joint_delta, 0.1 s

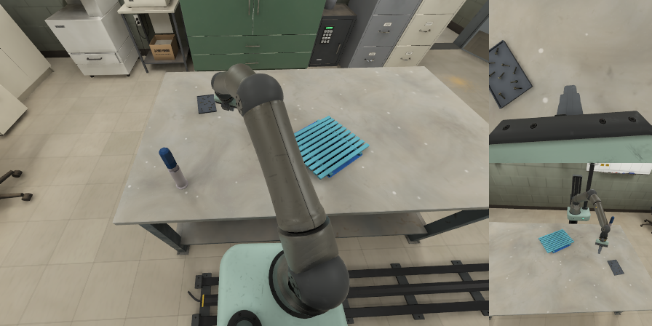R joints -20 53 0 69 -26 37 58, 757 196 66, 46 -12 -88, -34 -94 -5, 0. Torso joints 430. Base. Camera 5 149 670, 57 -1 -82, -2 -100 0

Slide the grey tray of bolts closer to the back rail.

R463553496404489529494500
